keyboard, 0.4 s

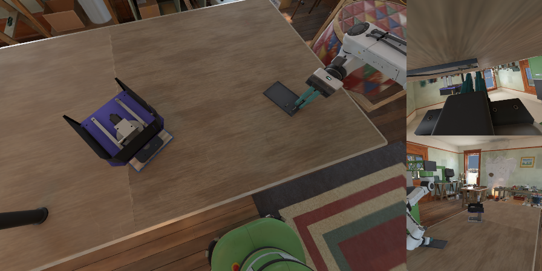R 368 470 316, -67 48 -56, 64 0 -77, 10. Base. Head -20 68. Camera 507, 0 93 37, 100 0 0

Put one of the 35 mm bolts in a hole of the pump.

> f2
